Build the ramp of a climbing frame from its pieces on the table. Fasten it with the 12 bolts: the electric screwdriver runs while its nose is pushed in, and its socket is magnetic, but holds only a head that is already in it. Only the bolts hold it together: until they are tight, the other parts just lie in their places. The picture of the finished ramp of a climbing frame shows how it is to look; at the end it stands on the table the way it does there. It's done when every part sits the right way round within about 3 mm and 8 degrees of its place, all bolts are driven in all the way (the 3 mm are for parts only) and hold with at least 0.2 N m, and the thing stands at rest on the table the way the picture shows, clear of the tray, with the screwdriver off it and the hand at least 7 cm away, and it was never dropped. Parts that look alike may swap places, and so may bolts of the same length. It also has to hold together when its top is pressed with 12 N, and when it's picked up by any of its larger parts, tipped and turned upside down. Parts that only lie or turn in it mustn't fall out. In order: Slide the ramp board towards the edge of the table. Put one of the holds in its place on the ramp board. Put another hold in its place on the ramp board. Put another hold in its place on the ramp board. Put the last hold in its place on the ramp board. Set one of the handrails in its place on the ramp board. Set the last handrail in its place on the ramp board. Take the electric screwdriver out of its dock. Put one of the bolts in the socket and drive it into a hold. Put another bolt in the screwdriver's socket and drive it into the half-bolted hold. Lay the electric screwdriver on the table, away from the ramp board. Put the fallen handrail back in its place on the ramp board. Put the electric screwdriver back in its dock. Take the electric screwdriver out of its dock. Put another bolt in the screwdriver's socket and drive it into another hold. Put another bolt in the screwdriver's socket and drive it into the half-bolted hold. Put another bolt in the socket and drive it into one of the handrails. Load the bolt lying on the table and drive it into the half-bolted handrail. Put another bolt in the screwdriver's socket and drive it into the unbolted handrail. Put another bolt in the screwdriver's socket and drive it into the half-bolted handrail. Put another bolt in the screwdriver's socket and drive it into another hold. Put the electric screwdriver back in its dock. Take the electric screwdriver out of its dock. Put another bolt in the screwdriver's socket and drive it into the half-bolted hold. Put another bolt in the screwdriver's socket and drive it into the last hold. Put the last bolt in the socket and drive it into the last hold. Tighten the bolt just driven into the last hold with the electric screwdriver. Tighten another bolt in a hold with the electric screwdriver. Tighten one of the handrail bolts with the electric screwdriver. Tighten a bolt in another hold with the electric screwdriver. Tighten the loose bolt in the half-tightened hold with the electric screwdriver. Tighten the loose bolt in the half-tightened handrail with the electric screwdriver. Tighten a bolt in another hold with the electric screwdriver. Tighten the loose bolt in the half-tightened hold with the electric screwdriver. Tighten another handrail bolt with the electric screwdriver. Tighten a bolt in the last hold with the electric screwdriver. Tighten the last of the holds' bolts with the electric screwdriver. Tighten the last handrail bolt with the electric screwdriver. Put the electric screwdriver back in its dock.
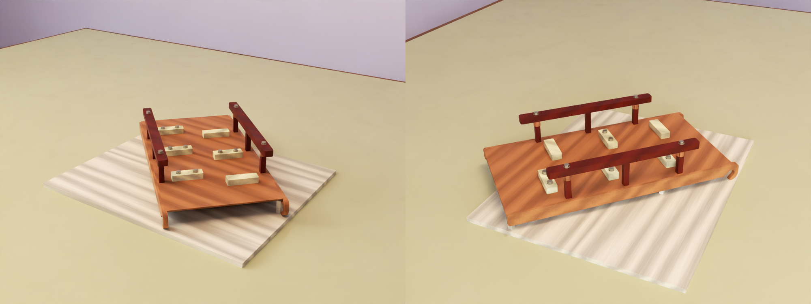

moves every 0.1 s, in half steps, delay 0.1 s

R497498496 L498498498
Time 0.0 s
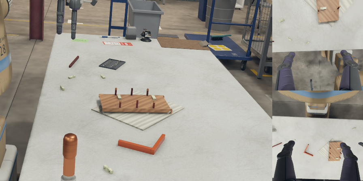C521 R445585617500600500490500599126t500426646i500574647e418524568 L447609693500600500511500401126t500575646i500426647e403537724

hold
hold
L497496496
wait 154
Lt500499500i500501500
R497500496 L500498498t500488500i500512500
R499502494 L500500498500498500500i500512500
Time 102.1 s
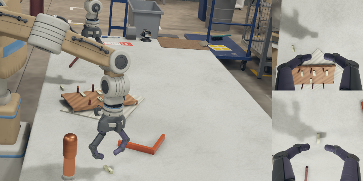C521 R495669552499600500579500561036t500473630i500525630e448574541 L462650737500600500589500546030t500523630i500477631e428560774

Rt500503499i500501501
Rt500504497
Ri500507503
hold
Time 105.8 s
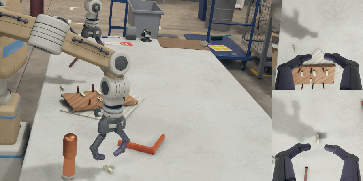C521 R495670552500600500579500561034t500475630i500525631e448574541 L462649737500600500589500546030t500523630i500477631e428560773

R491538496500490500500
R493538497e503534504
R496532499500496498500
R496528499
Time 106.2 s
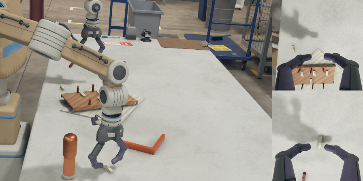C521 R494677551499600501576500565034t500474630i500525631e448579541 L462649737500600500589500546030t500523630i500477631e428560773

R496518501
R496514499
R498504500
hold
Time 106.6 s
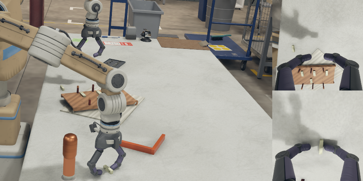C521 R494682551500600500575500566033t500475630i500524630e448582541 L462649737500600500589500546030t500523630i500477631e427560774

hold
Ri500501501
L498498500
Rt500500501i500502501
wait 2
R498494500
R498484500
R494482499
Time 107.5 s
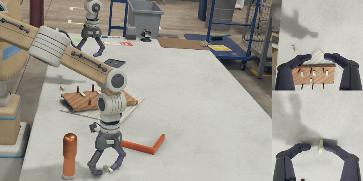C521 R494682551500600500575500566034t500475630i500525631e448582541 L462650737500600500589500546030t500523630i500477631e427561773

R489486494i500499500
R484494491i500499500
R484496489
R486496490
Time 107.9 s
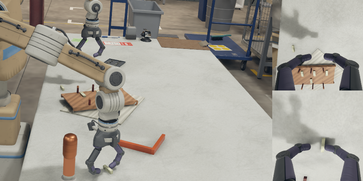C521 R492680549500600500575500566034t500474631i500525631e446581539 L462649737500600500589500546030t500523630i500477631e427561774

R488496492
R491496498
R494494501
R499492504
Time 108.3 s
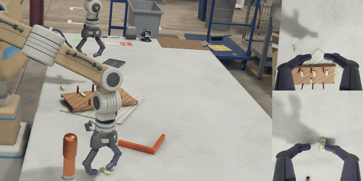C521 R490680548500600500575500566034t500474631i500525631e445581537 L462649737500600500589500546030t500523630i500477631e427561774

R506490509
R512490512
R515492513
R508496511
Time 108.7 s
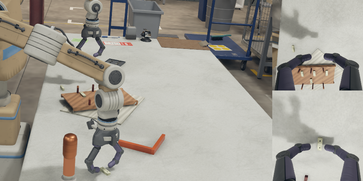C521 R492679550500600500575500566034t500474631i500525631e446580538 L462649737500600500589500546030t500523630i500477631e427561774

hold
hold
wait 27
R498500502t500500499i500499499
R498508502t500503498i500496498
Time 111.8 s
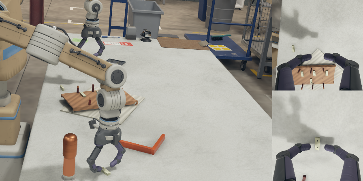C521 R493679550500600500575500566034t500474631i500525631e447581540 L462649737500600500589500546030t500523630i500477631e427561774

R498514502t500505498i500493497
R496514503i500492497
R496510501t500504499
R498504500i500496499
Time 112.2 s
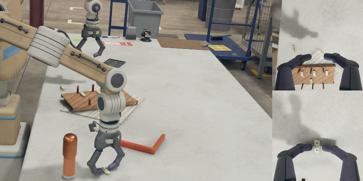C521 R493682551500600500575500566022t500479628i500518628e448582541 L462649737500600500589500546030t500523630i500477631e427561774

R498500500t500503500i500497500
Rt500499502i500504503
Rt500503502i500500503
Rt500500501i500500502
Rt500502499i500495498
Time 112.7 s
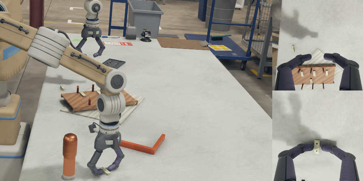C521 R493683551500600500575500566019t500482629i500517629e448583541 L462649737500600500589500546030t500523630i500477631e427561774

Rt500504498i500492497
hold
Rt500503500
R496498501t500503500i500496500
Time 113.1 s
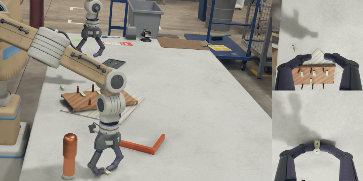C521 R493683551500600500575500566010t500485628i500511628e448583541 L462649737500600500589500546030t500523630i500477631e427561774

Ri500496499
Rt500504499i500495499
hold
R498500500t500504499i500494498
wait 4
R498496500
R498492500
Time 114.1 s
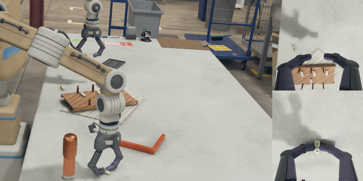C521 R493683551500600500575500566008t500486629i500511629e448583541 L462649737500600500589500546030t500523630i500477631e427561773

R498490500
R498482500t500505498i500493497
R498464500
R498446500
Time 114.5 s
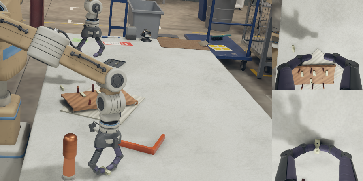C521 R493681551500600500575500566008t500486629i500511629e447582540 L462649737500600500589500546030t500523630i500477631e427561773

R496430501
R496420501
R496414503e496454501
R498424502
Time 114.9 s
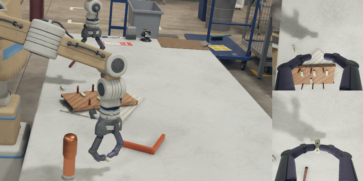C521 R493671550501600500575499566008t500487629i500511630e445575538 L462649737500600500589500546030t500523630i500477631e427561774

R500446502
R498474502
R498486502
hold
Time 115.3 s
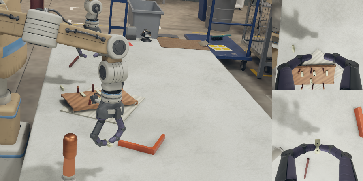C521 R493657551500600500575499566008t500487629i500511630e444569537 L462650737500600500589500546030t500523630i500477631e428560773

R496496501
hold
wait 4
B500500508
B500500523
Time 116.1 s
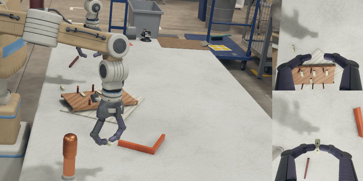C521 R493657551500600500575500566008t500487629i500511630e444569537 L462649737500600500589500547030t500523630i500477631e428560773

B500500541
B500500556
B501500564
B501500570
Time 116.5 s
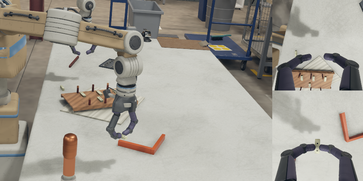C521 R505657566500600500566500575008t500487629i500511630e456569545 L451649747500600500582500557030t500523630i500477631e415560778

B500500567
B500500561
Ri500492496 B501500548
B501500532
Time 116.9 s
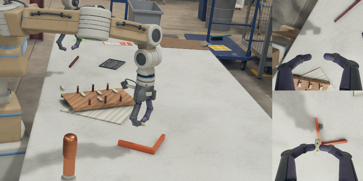C521 R519657591500600500552500585008t500487629i500511630e475569562 L433649759500600500570500571030t500523630i500477631e392560783

hold
hold
hold
hold
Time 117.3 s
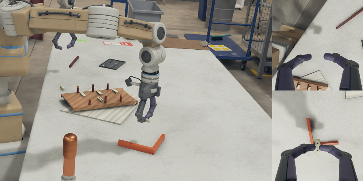C521 R522657597500600500548500587008t500487629i500511630e481569568 L429649761500600500567500574030t500523630i500477631e385560784

hold
hold
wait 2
Rt500504499
hold
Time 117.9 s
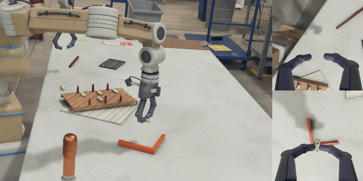C521 R522657597500600500549500587008t500487629i500511630e480569568 L429649761500600500567500574030t500523630i500477631e385560784

Rt500504498
Ri500493496
hold
hold
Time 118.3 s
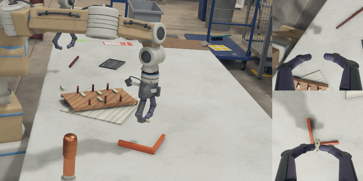C521 R522657597500600500549500587008t500486630i500511630e480569568 L429649761500600500568500574030t500523630i500477631e385560784

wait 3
R496496503
R495496507
R490496522500504500500
R483496540500508500500
R476498566500512500500e513496538
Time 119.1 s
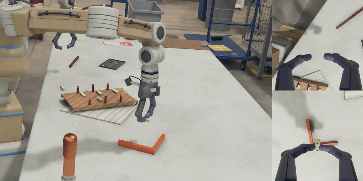C521 R522657599500600500549500587008t500486630i500511630e481569568 L429649761500600500568500574030t500523630i500477631e385560784

R472498587500516500500
R468500600500518500500e517494566
R466502602500520500500
R466500602500520500500
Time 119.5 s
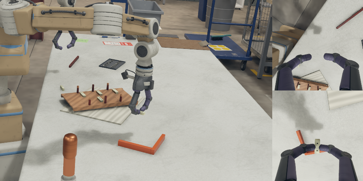C521 R517657615500600500558500581008t500486630i500511630e484568577 L429650761500600500568500574030t500523630i500477631e385560784

R462498603502520500500e509494582
R462502603502520500500
R462500601502520500500
R464502598502520500500
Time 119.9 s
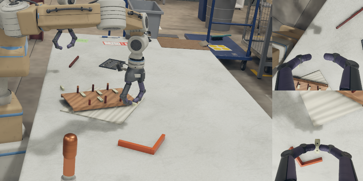C521 R511658633500600500568500573008t500486630i500511630e486567593 L429649762500600500568500574030t500523630i500477631e385560784

R466500598502520500500e491506593
R468500598500520500500 Le504500499
R467500606500520500500
R466506600500518500500t500505497
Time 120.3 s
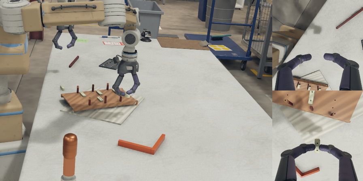C521 R505658654500600500578500563008t500486630i500511629e484569611 L429649762500600500568500574030t500523630i500477631e385559784

R468498600502518500500
R469506585502516500500
R473512570502514500500
R482522544502508498500
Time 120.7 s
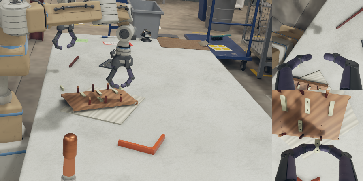C521 R498660677499600500586501551008t500486630i500511629e477573631 L429650762500600500568500574030t500523630i500477631e385560784

R490530524502504498500
R497534507
R496534501
R498528498
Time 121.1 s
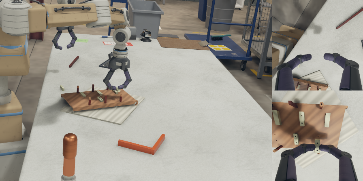C521 R495665684500600500588500547008t500486630i500511629e472579639 L429650762500600500568500574030t500523630i500477631e385560784

R497522496
R497512496
R497504496
hold
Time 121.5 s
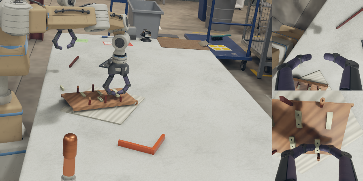C521 R495671685500600500588500547008t500486630i500511629e471582640 L429650762500600500568500574030t500523630i500477631e385560784

hold
hold
hold
hold
hold
hold
hold
R497498494
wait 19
R497500496500502500500i500493497
R499504496
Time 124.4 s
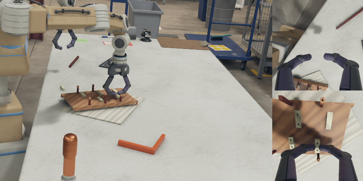C521 R495672685500600500588500547008t500486630i500511629e471582640 L429650762500600500568500574030t500523630i500477631e385560784

R499508496
R497510496e490506512
R497508496i500493496
R497504496
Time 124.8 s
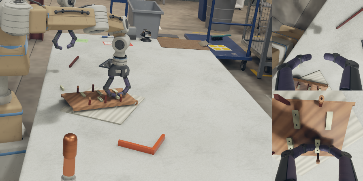C521 R496673685500600500589500546008t500486630i500511630e470583641 L429650762500600500568500574030t500523630i500477631e385559784

hold
hold
hold
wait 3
Ri500493497
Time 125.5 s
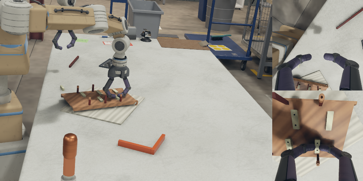C521 R496674685500600500589500546008t500486630i500511630e470584642 L429650762500600500568500574030t500523630i500477631e385559784

hold
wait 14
Rt500503498i500496498
Rt500501500i500499500
Rt500498500i500502500
